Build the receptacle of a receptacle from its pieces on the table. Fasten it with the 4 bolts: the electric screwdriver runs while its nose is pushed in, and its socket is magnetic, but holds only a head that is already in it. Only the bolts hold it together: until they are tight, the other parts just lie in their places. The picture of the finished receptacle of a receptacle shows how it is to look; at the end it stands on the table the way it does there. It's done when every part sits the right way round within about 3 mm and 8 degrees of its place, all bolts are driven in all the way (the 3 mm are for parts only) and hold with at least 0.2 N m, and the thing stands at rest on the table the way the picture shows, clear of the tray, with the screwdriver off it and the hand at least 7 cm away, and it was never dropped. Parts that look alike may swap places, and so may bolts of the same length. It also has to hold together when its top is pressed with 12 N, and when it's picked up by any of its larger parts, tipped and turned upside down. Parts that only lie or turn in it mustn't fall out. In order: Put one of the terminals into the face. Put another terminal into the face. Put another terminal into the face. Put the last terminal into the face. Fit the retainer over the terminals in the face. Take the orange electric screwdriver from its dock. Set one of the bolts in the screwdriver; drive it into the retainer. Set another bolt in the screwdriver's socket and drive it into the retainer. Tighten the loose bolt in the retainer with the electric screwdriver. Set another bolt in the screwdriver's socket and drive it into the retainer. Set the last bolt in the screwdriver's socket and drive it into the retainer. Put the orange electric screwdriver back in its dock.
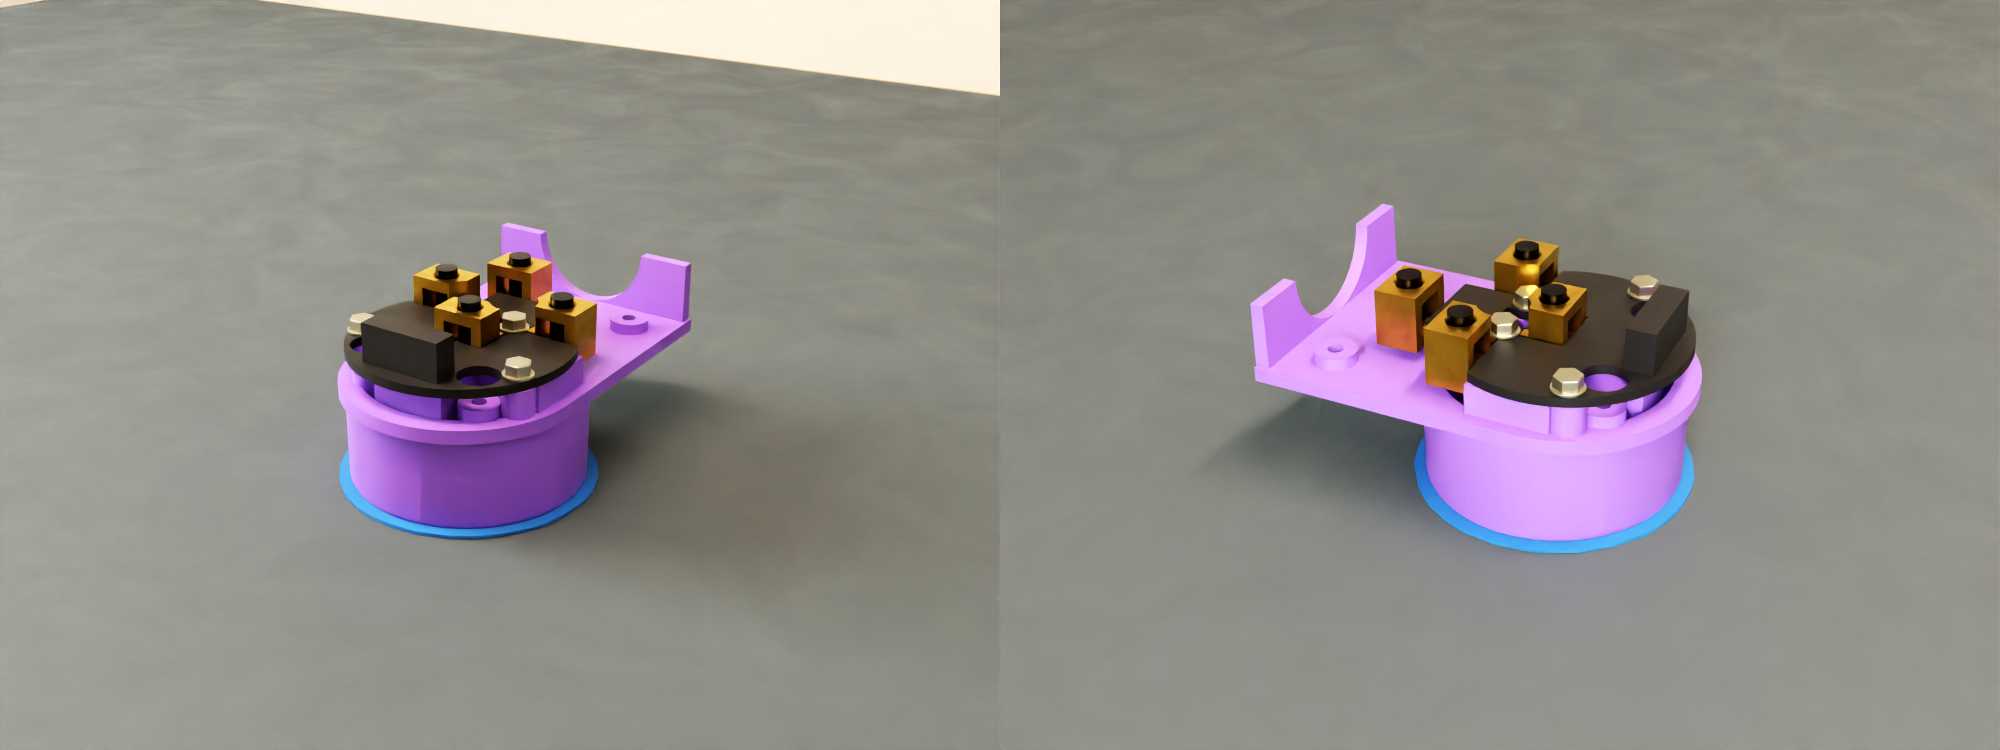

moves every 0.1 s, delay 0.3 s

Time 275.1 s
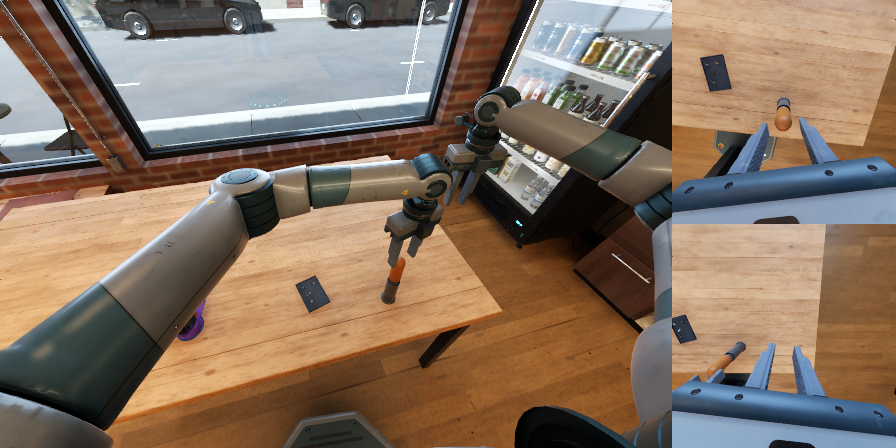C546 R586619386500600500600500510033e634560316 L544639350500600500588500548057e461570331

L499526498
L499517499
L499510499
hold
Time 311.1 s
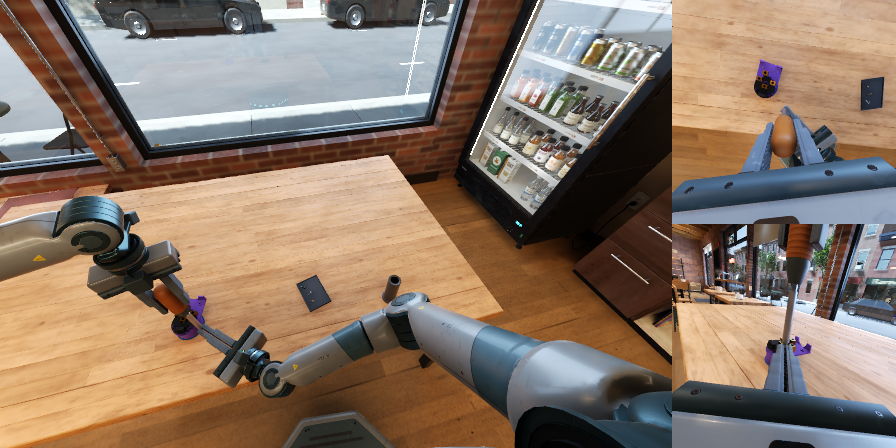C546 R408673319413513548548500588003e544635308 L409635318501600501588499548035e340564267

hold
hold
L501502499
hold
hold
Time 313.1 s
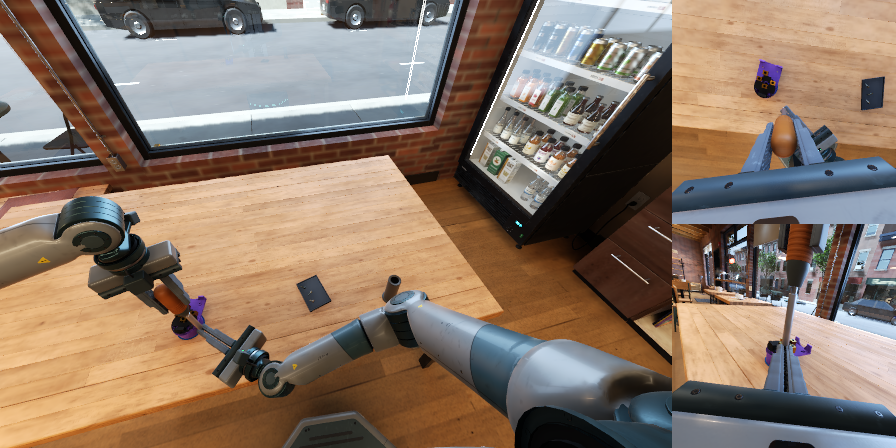C546 R408672319413513548548500588003e543634308 L408635318501600500588499548035e341570266

L502502498
L502502499
L502502500
L501502500
L501502500
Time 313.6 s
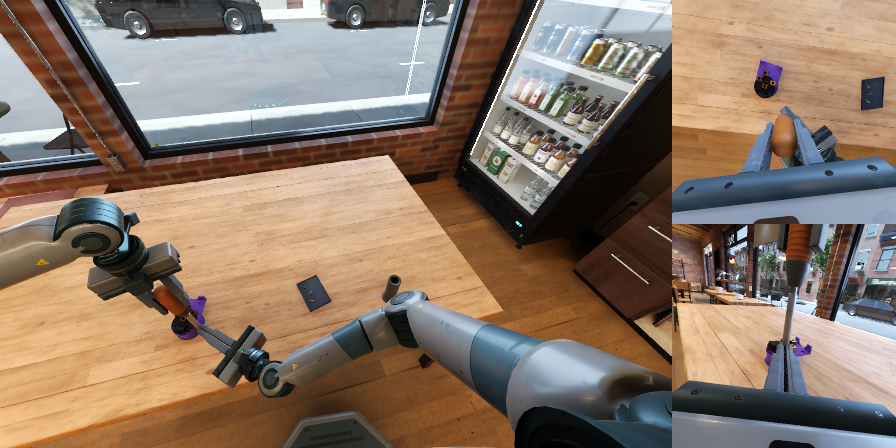C546 R408672319413513548548500588003e543634308 L409635318501600501588499548035e341570266

L501502499
hold
L501502498
hold
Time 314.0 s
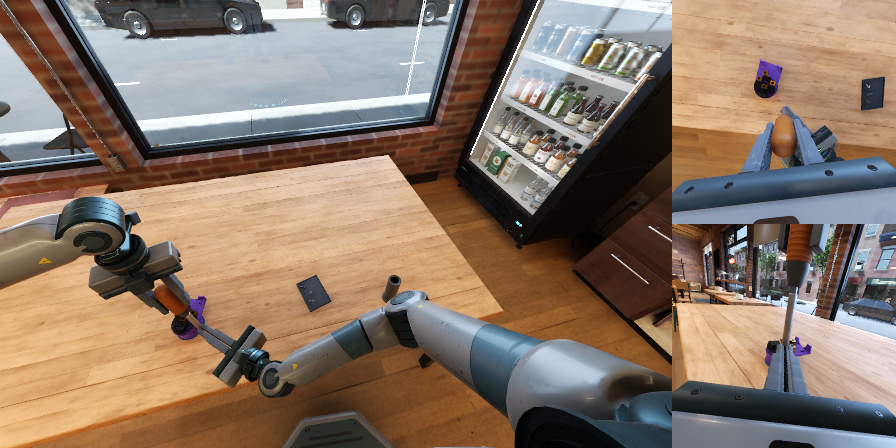C546 R408672319413513548548500588003e543634308 L409635318501600500588499548035e341570266

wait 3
Le504520497
hold
L501501499
L501497499
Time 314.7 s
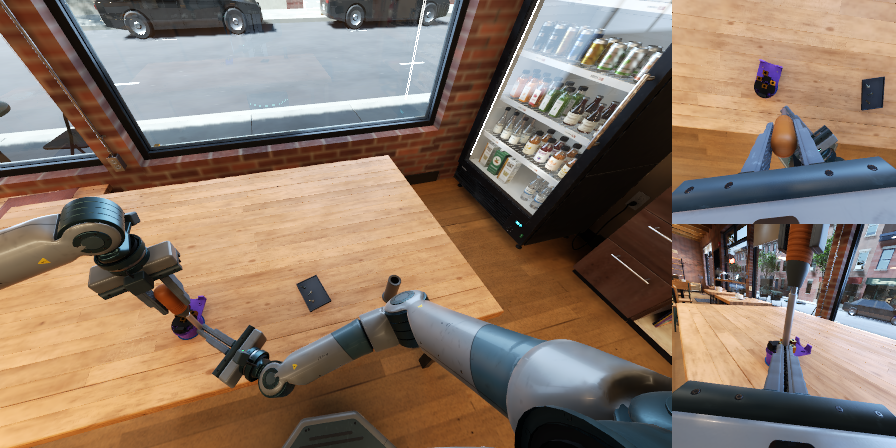C546 R408672319413513548548500588003e543634308 L409635318501600501588499548035e341570266

L501491499
R502497499501500502500 L501485499
R502497500502500503500 L501483499
R502500500504500506500 L501485499
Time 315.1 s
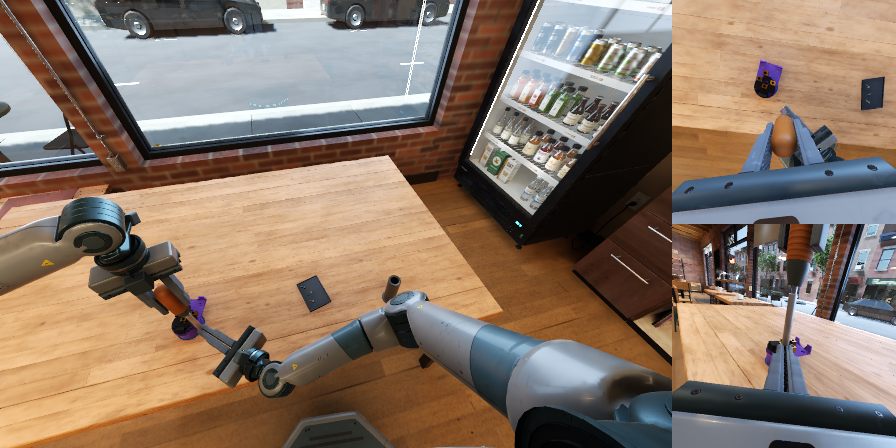C546 R408673319413513548548500588003e543634308 L409635318501600500588499548035e342575266

R501502500505500508500 L501488499
R500501498504500508500
R501500499503500506500
R501500499
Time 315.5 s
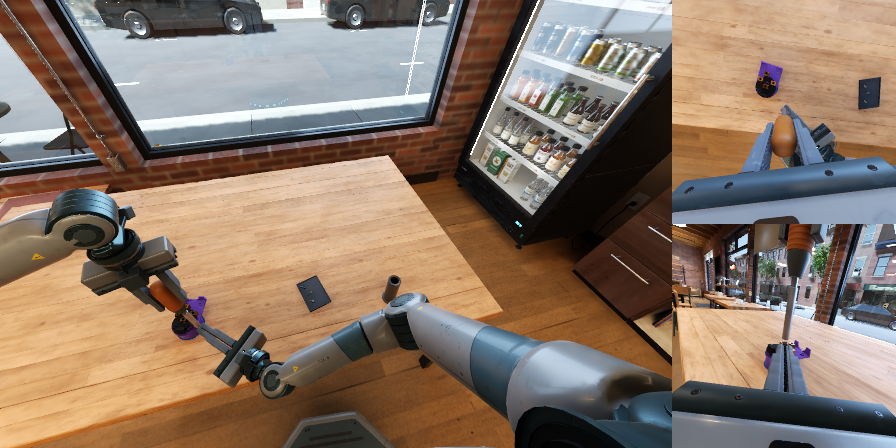C546 R408672319413507548548500588003e543635307 L408631318500600501588499548035e342574266

hold
hold
hold
hold
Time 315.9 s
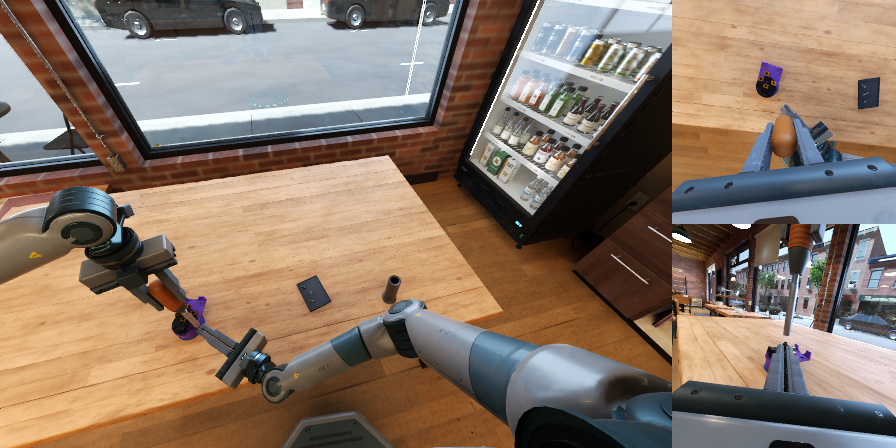C546 R408672319412500548548500588003e542637304 L408630318500600501588499548035e342573266

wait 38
L502499499
L501501499
L501504499
L501507499
L501509499
L501510499
L501510499
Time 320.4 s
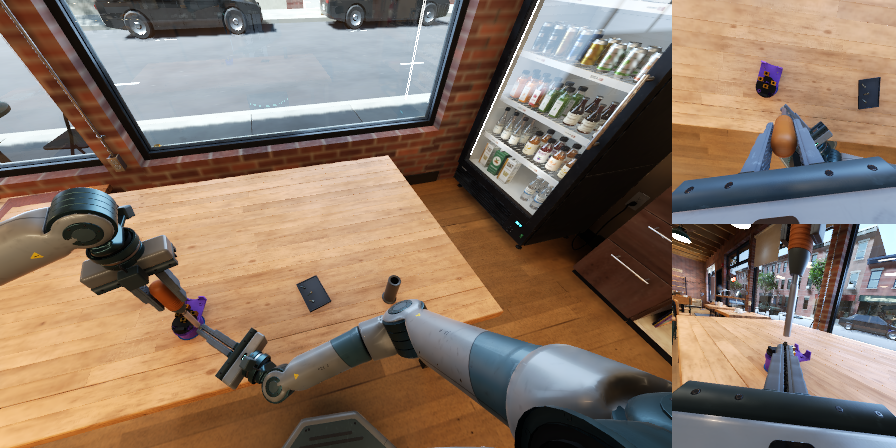C546 R408672319412500548548500588003e542637304 L408631318500600501588499548035e342574266

L501510499
L501509499
L501504499
L501501499
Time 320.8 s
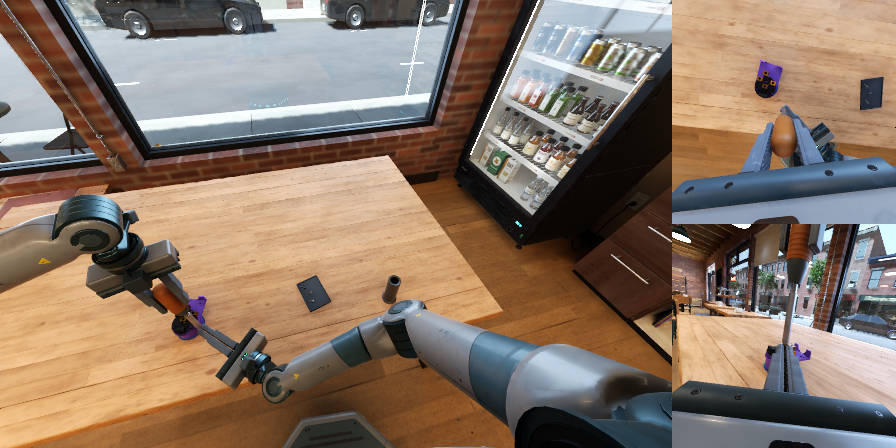C546 R408673319412500548548500588003e542637304 L408634318501600500588499548035e342575266

L501500499
L501501499
L501502499
hold
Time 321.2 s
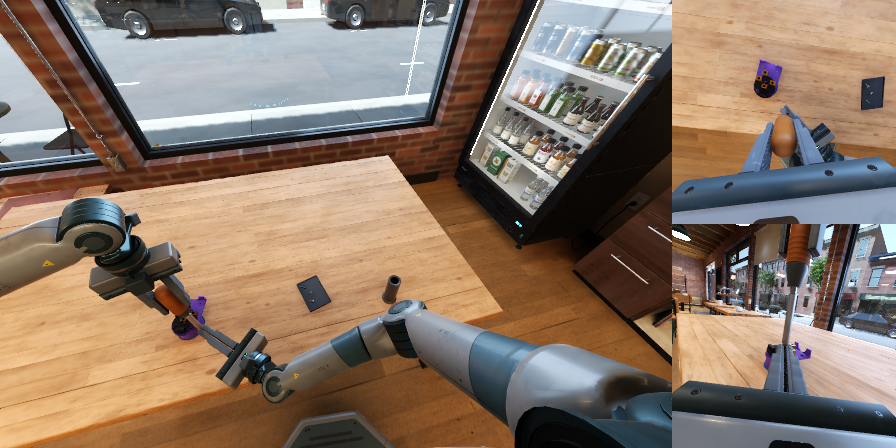C546 R408673319412501548548500588003e542637304 L409635318501600500588499548035e342576265

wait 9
Le503516498
hold
hold
L501502500
hold
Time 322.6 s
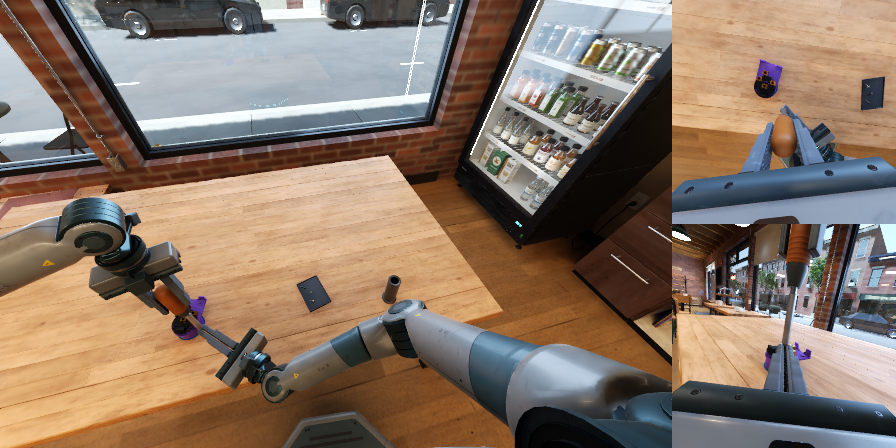C546 R408673319412501548548500588003e542637304 L408635318501600500588499548035e342576266

L500502499
hold
L500502498
L501502498
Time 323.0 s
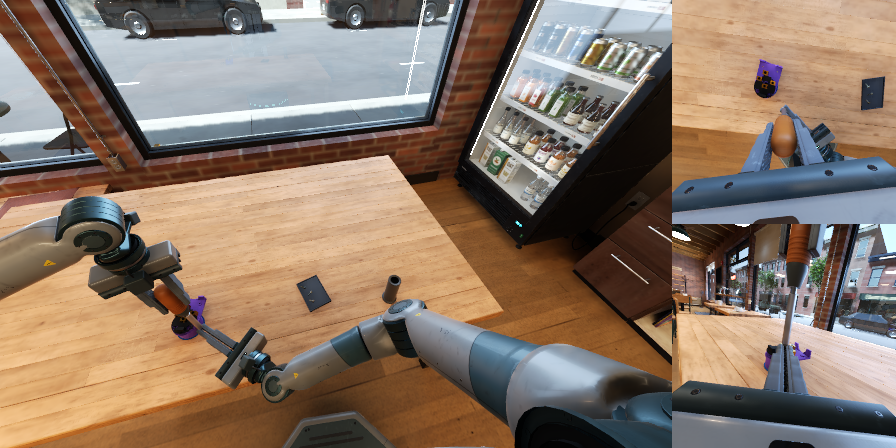C546 R408672319412501548548500588003e542637304 L408635318501600500588499548035e343579265

L502502498
hold
R502496499 L502502500
hold
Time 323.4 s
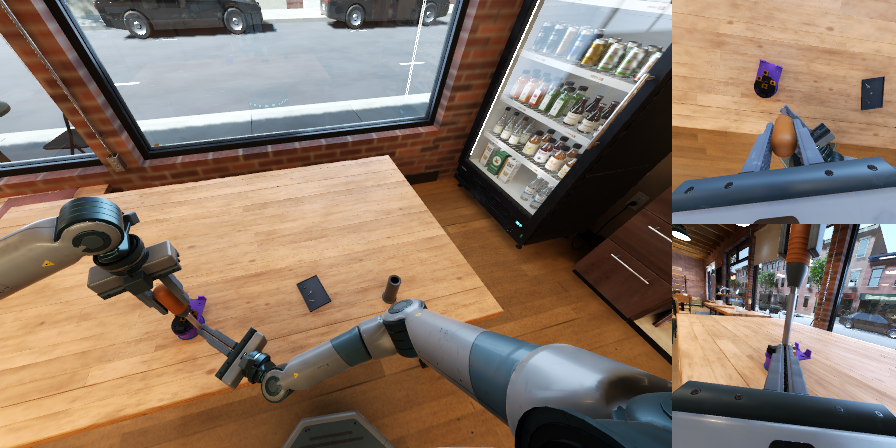C546 R408672319412501548548500588003e542637304 L408635318501600500588499548035e343579265

hold
hold
hold
hold
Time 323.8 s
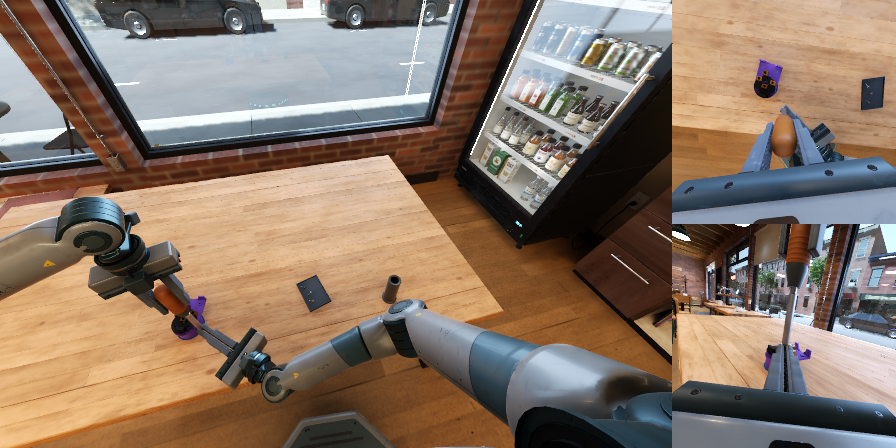C546 R408672319412501548548500588003e542637304 L408635318501600500588499548035e343579265

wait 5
Le502510497
hold
L501500498
L501496498
L501490498
L500485499
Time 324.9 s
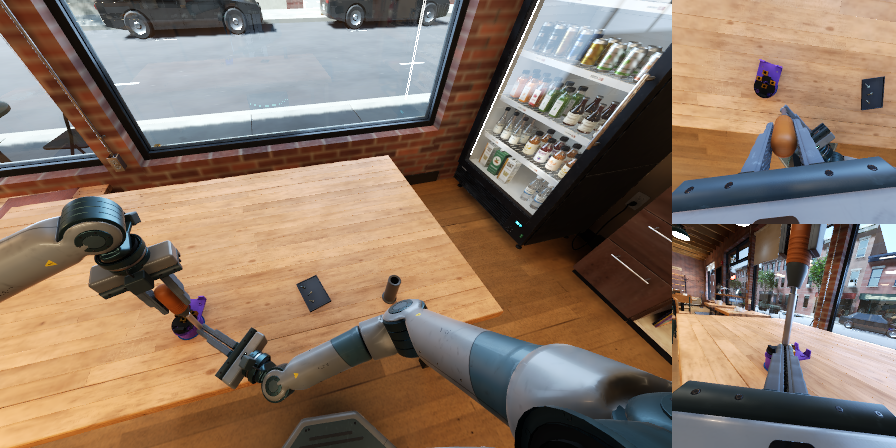C546 R408673319412501548548500588003e542637304 L409635318501600500588499548035e343581265

L500484500
L500486500
R502500499500500499500 L501490500
L501494499
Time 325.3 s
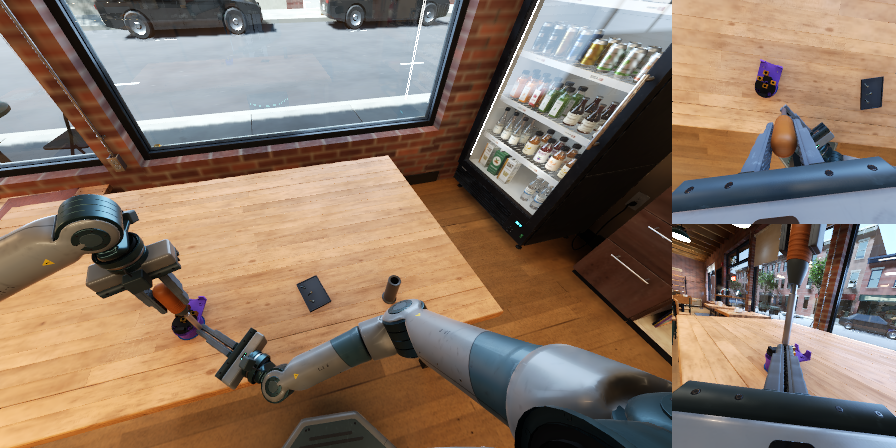C546 R407672319412500548548500588003e542637304 L408633318500600500588499548035e344581266

R501500499
hold
hold
hold
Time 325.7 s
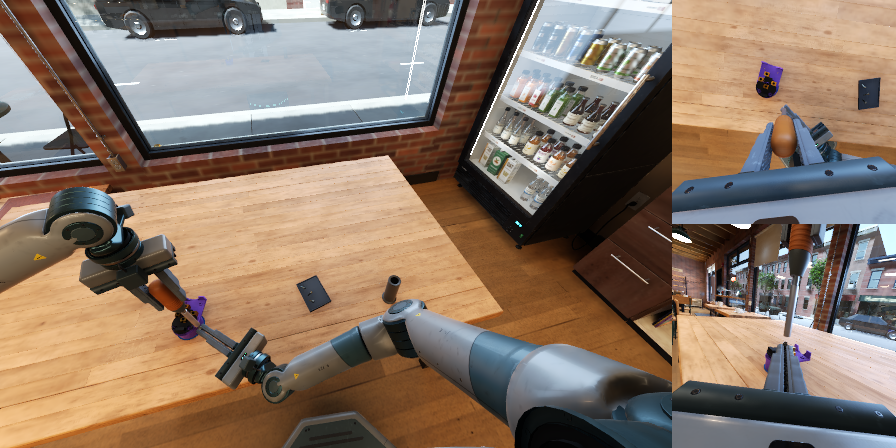C546 R408672319412500548548499588003e542637304 L408630318500600501588499548035e343579266

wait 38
L502498499
L502501499
L502503499
L501507499
L501508499
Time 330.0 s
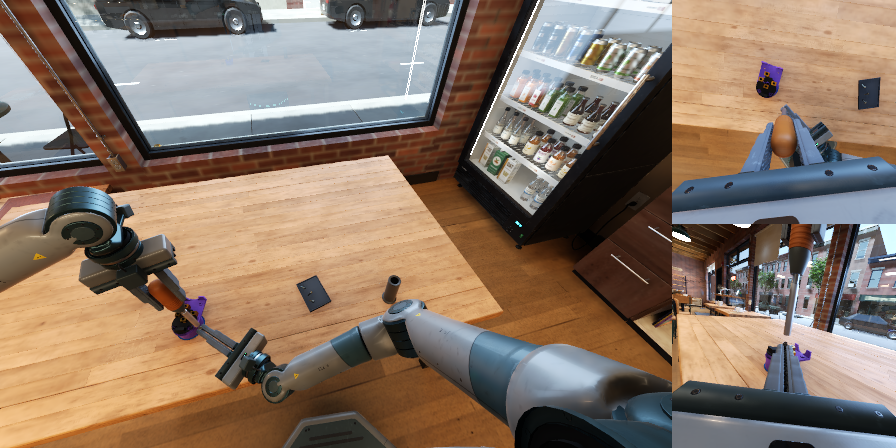C546 R408672319412500548548499588003e542637304 L408630318500600501588499548035e343579266

R501498500 L501510499
L501510499
L502510499
L501509499
